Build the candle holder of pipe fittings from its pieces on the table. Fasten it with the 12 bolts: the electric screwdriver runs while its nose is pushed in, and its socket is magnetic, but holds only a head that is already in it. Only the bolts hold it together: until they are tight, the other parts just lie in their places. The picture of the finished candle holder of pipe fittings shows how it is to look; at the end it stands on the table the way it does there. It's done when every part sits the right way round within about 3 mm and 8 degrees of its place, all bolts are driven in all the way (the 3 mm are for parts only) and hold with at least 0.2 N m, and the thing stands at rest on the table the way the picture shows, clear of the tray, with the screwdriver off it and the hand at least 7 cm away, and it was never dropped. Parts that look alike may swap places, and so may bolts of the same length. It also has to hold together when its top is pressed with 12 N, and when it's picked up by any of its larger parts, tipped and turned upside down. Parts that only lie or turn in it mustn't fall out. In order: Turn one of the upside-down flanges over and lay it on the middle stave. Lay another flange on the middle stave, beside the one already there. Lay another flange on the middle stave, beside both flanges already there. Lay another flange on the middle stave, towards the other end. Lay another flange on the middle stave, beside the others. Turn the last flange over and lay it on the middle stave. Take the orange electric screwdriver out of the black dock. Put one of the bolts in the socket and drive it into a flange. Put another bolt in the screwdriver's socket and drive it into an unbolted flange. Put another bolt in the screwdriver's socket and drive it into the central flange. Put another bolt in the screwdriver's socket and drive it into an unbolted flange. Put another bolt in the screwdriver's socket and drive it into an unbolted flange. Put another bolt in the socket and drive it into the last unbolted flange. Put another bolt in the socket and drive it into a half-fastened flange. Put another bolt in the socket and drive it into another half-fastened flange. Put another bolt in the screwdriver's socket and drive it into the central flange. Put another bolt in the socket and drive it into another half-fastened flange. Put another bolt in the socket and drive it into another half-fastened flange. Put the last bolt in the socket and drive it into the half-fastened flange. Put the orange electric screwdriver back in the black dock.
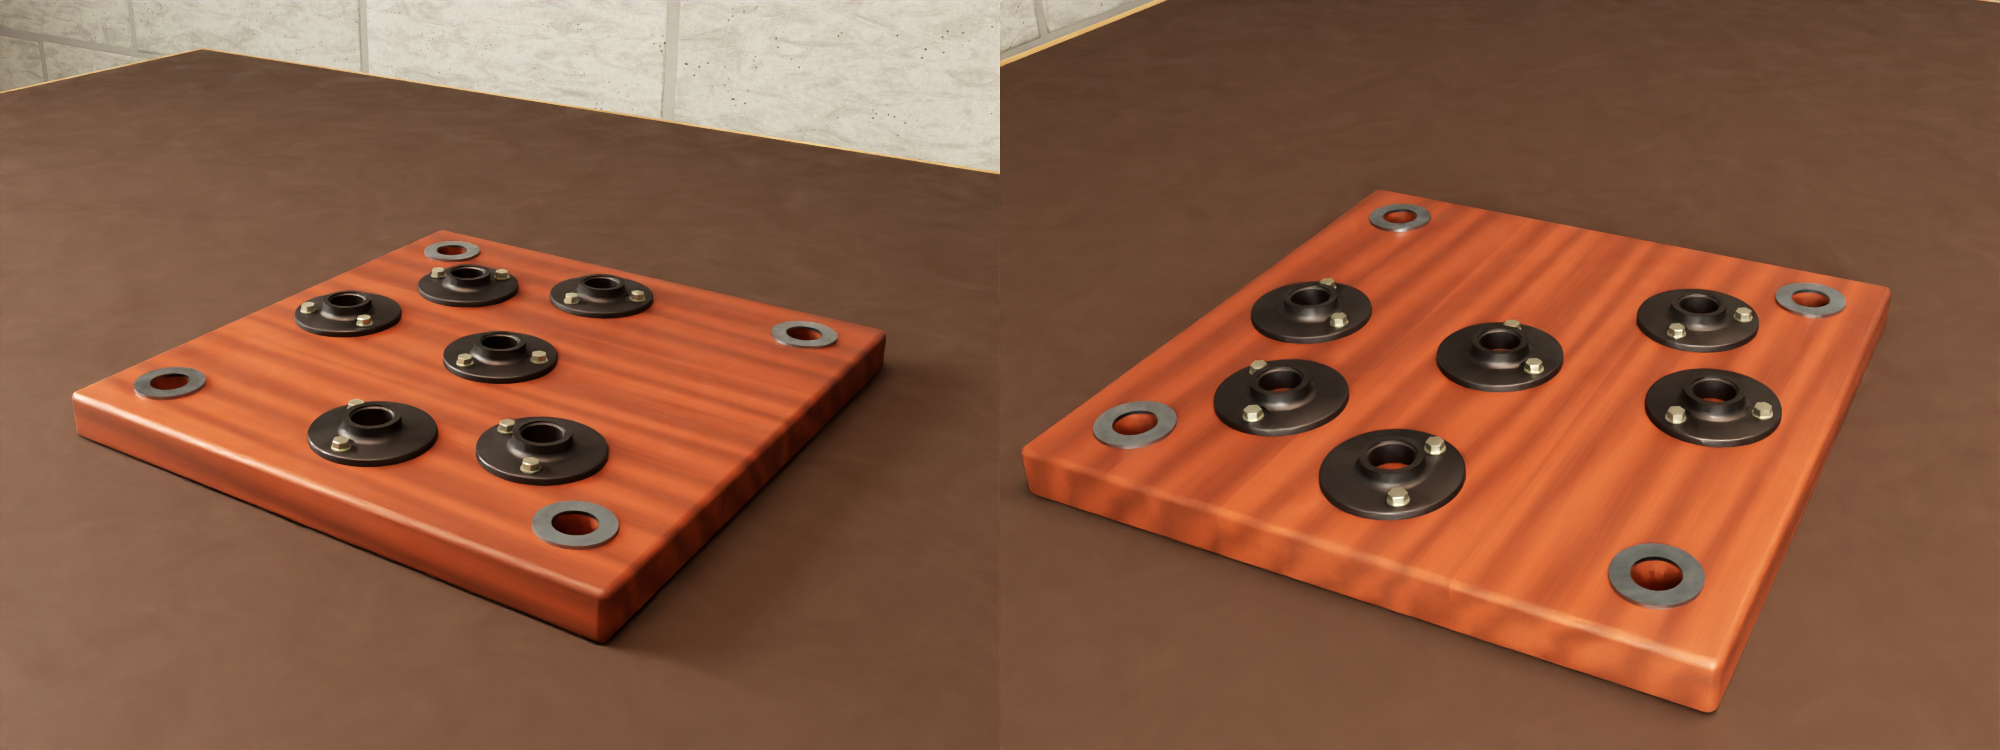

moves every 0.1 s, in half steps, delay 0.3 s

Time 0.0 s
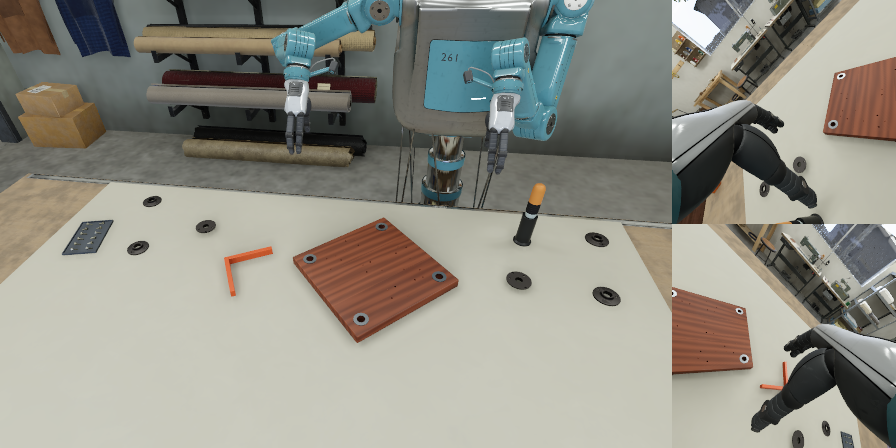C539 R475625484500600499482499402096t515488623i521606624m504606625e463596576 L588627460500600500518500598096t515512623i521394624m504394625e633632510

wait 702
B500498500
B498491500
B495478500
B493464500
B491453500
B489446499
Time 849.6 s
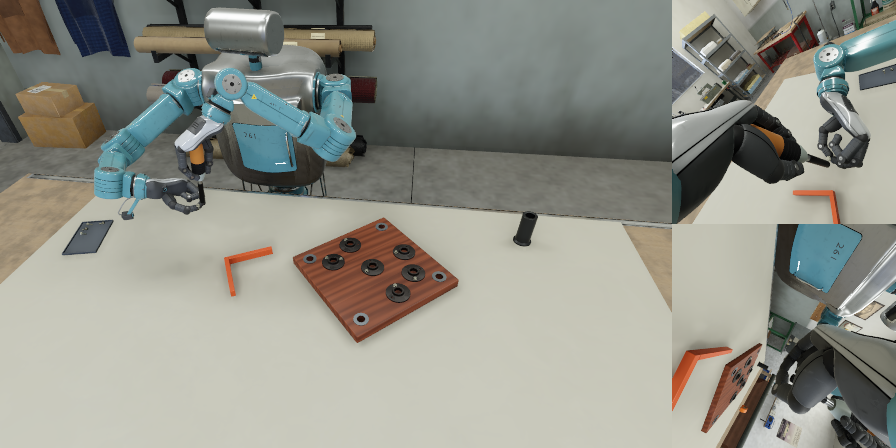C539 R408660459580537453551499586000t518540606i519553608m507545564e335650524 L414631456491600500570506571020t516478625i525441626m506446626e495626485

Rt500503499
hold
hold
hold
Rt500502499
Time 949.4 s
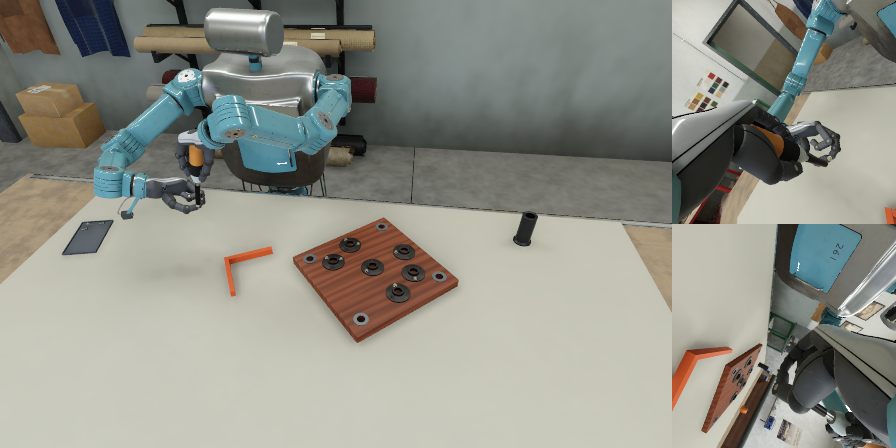C539 R408660459580537453551500586000t517540606i519554608m506545565e335650524 L414629453471596501581525447022t515477624i524439626m506443626e483621486

L495508509502494501500
hold
hold
hold
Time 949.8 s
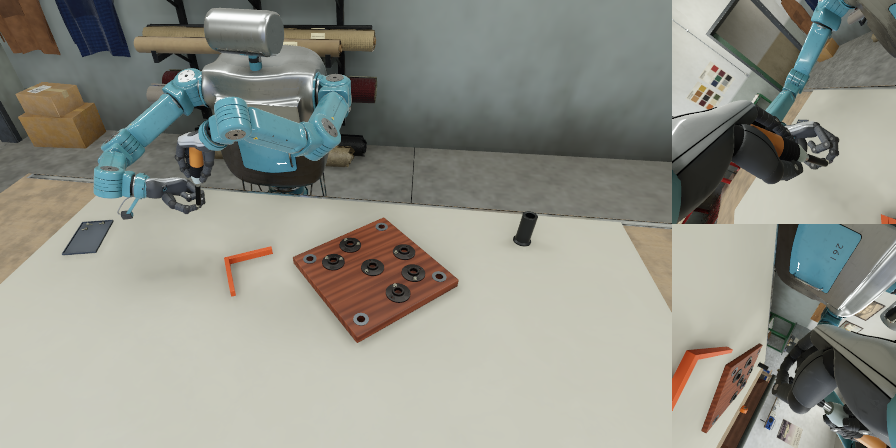C539 R408660459580537453551500586000t517540606i519554608m506545565e335650524 L413632456472596501584525452022t515477624i524439626m506443626e485626485

Lt501489497
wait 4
Li500506498
hold
hold
hold
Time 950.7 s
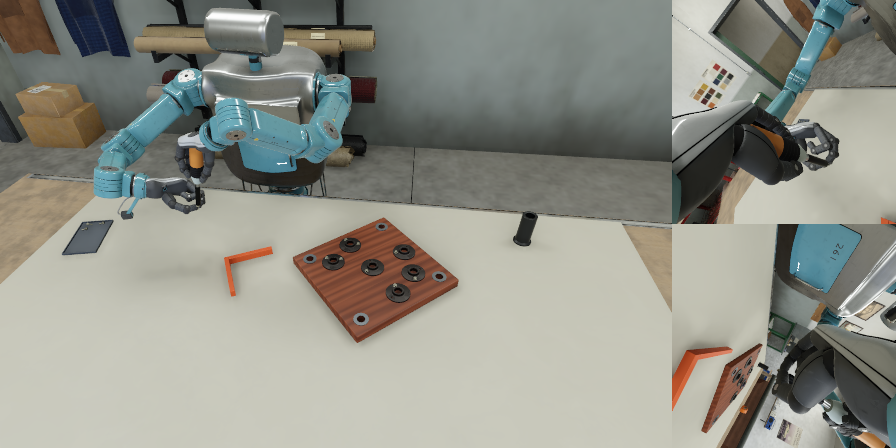C539 R408660459580537453551500586000t517540606i519554608m506545565e335650524 L412632456472596501585526454022t515477624i524439626m506443626e486627485

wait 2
L500500500
L499502502
L497502501501496498500e508498500
L498502499503490499500
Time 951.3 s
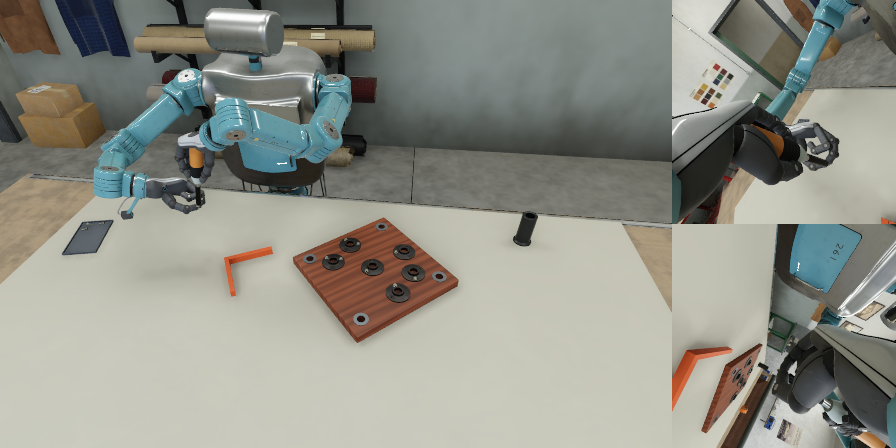C539 R408660459580537453551500586000t517540606i519554608m506545565e335650524 L412632456472596501585526454022t515478624i525439625m506443626e486627485

L501502498505484497500
L501502496508480496500
L499500497508476496500
L499500497508474496500
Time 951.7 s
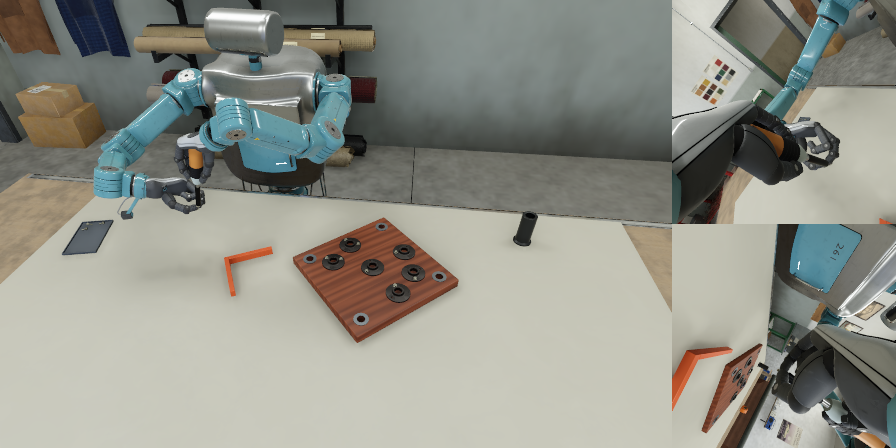C539 R408660459580537453551500586000t518540606i519554608m506545565e335650524 L412633456472596501587526458022t515477624i525439625m506443626e487627485

L501500498508472496500
L499500497508474496500
L499500497508474496500
L499500497508474496500
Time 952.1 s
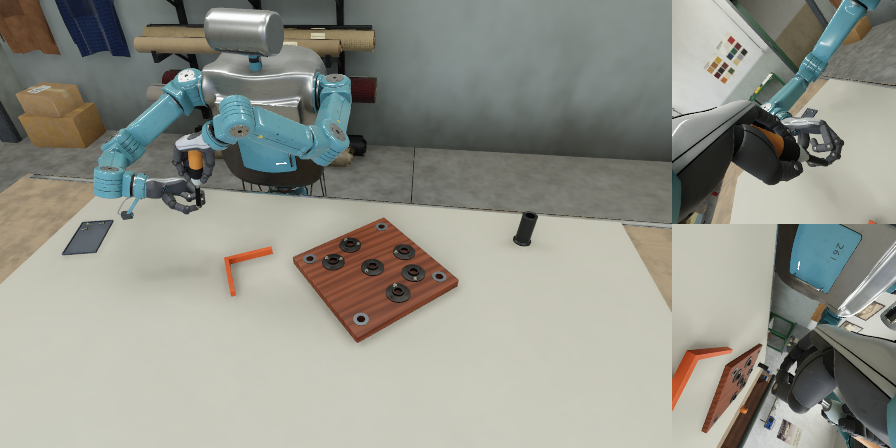C539 R408660459580537453551500586000t518540606i519554608m506545565e335650524 L412633456475597502594524476021t515477624i525439625m506443626e490629485

L499500496508474496500
L501500496508474496500
L501500498508474496500
L501502498508474496500
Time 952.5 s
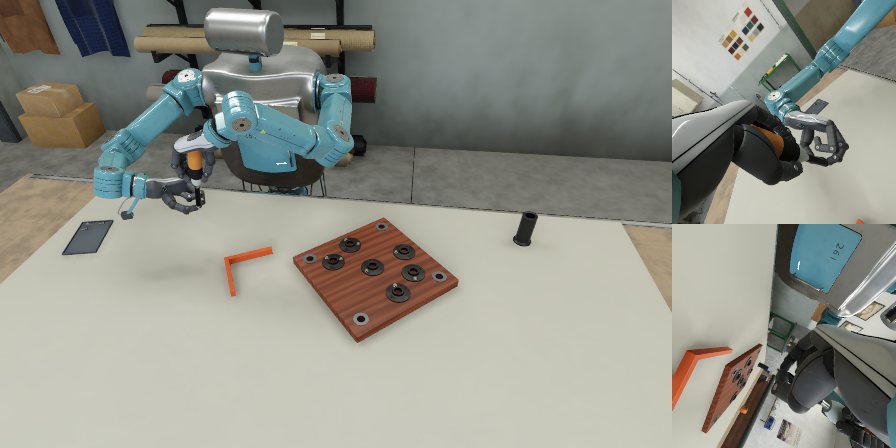C539 R408660459580537453551500586000t518540606i519554608m506545565e335650524 L412633455478597503597522497021t515477624i525439625m506443626e493630485

L501500498509474497500
L501500498509474497500
L499500497508474496500
L499500496508474496500
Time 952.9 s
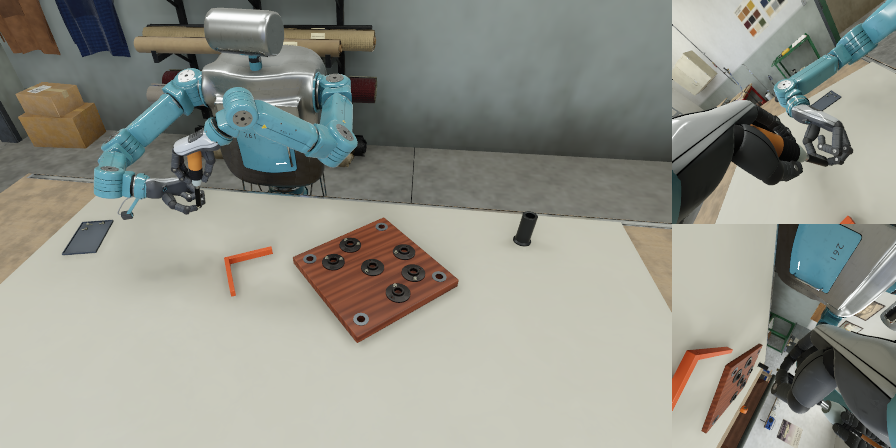C539 R408660459580537453551500586000t518540606i519554608m506545565e335650524 L412634455480598505597519517021t515477624i525439625m506443626e495630485

L501502496508474496500i498506499
L503502497508474494500e508488500
Rt499503498 L503502499508474494500t502489498
L503500499508474496500
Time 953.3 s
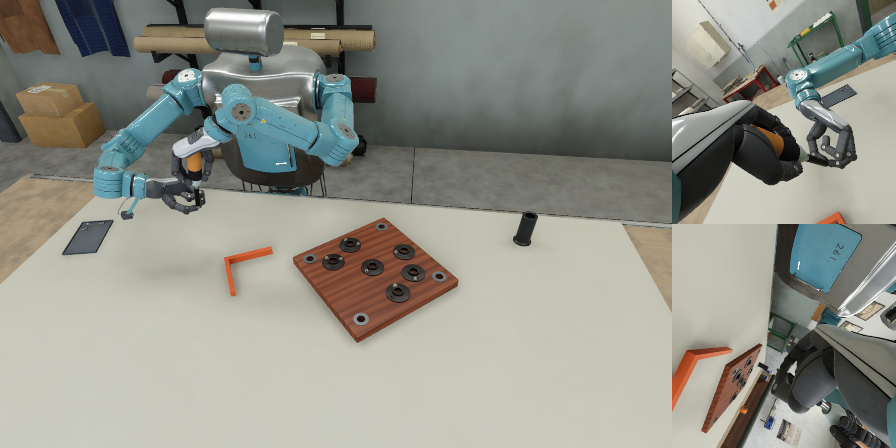C539 R408660459580537453551500586000t518540606i519554608m506545565e335650524 L412634454482598507592514537021t515477624i525439625m506443626e496629485

L503500499508476496500
L500500500505482497500i499507498
L500500500503490499500
L500498500
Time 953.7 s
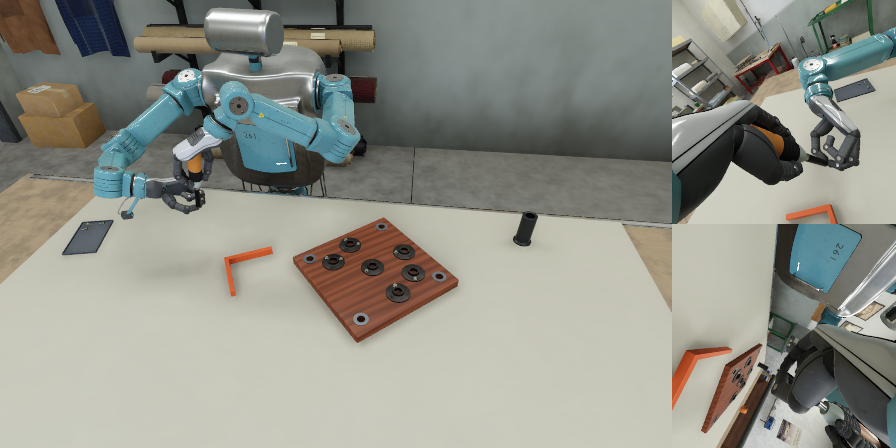C539 R408660459580537453551500586000t518540606i519554608m506545565e335650524 L413634454483598510583509555022t515477624i524439626m506443626e497627484

L503494499
L503488499
L507482498
L514480496
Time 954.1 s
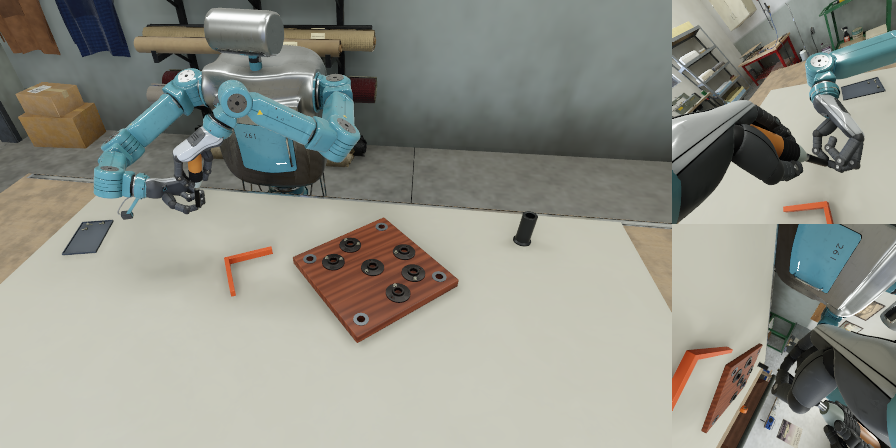C539 R408660459580537453551500586000t518540606i519554608m506545565e335650524 L413634453484598511579507560022t515477624i524439626m506443626e497627484

L518486495
Rt501503499 L518492495
L513496498501500498500
L500498500500500500500
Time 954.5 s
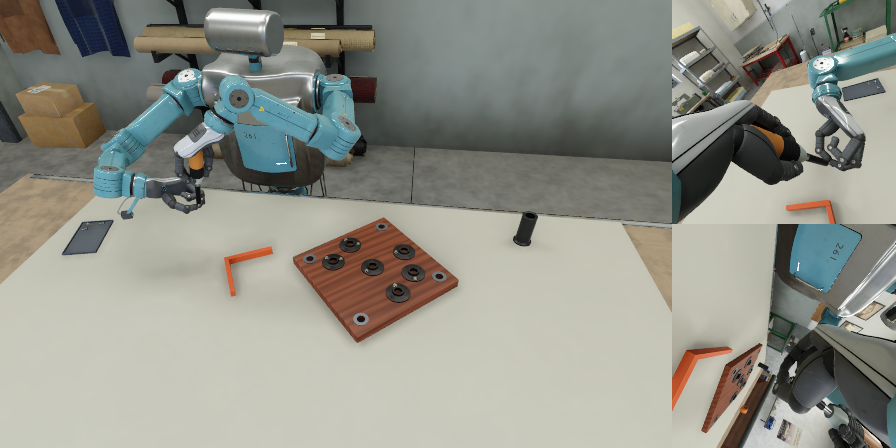C539 R408660459580537453551500586000t517541605i519552607m506545565e335650524 L415631453484598510580507560022t516478624i525439626m506443626e498625484

hold
hold
hold
hold
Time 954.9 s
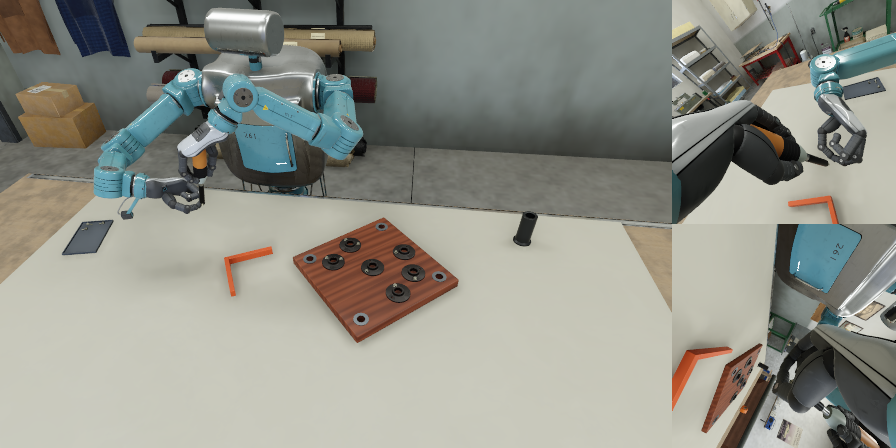C539 R408660459580537453551500586000t518542606i519552607m506545565e335650524 L416631452484598511580507560022t516478624i525439626m506443626e499625485

hold
hold
hold
hold
Lt501489498
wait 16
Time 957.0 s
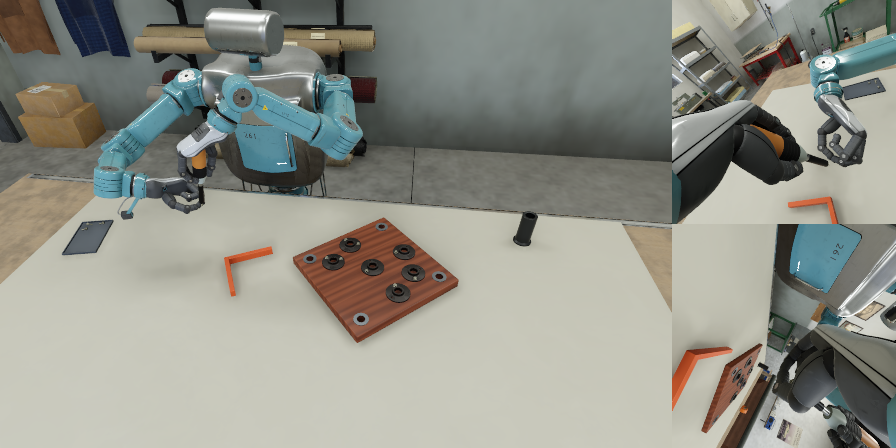C539 R408660459580537453551500586000t518542606i519552607m506545565e335650524 L416631452484598511580507560022t516478624i524439626m506443626e499625484

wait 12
Li498507497
hold
hold
hold
Lt501489498
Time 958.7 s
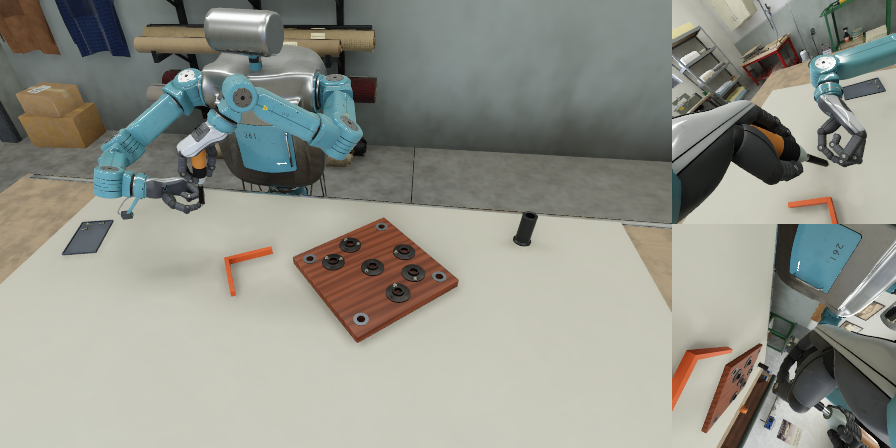C539 R408660459580537453551500586000t518542606i519552607m506545565e335650524 L416631452484598511580507560022t515478624i524440626m506443626e499625484

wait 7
Li499507498
hold
hold
hold
hold
hold
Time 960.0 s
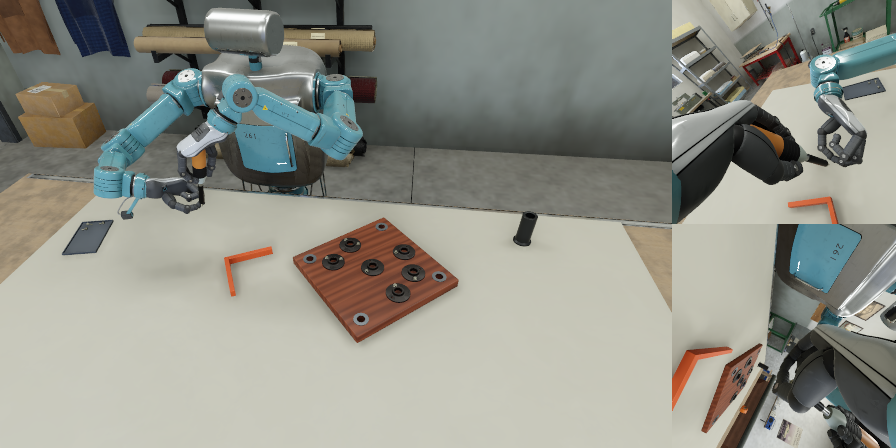C539 R408660459580537453551500586000t518542606i519552607m506545565e335650524 L416631452484598511580507560022t515478624i524439626m506443626e499625484

hold
hold
hold
hold
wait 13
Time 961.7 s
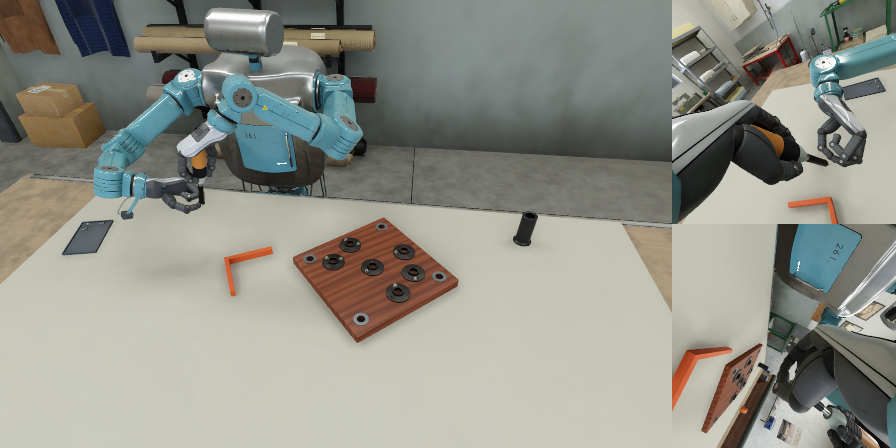C539 R408660459580537453551500586000t518542606i519552607m506545565e335650524 L416631452484598511580507560022t515478624i524439626m506443626e499625484

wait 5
Lt500489498
hold
hold
Lt501489498
hold
R493502502502502501500 L506500500
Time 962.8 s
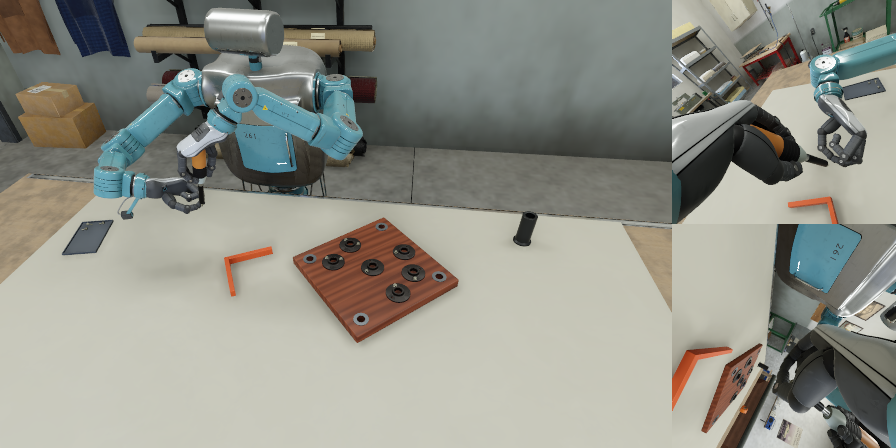C539 R408660459580537453551500586000t518542606i519552607m506545565e335650524 L416631452484598511580507560022t515478624i524439626m506443626e499625484

R484504505508508500500 L517504499499498497500t502489498
R465508510515516498500 L539510497499496497500
R447510515524522497500i500498499 L558514495497492497500
R429514520532532497500t500499500i500501500m500500502 L578518491495490494500
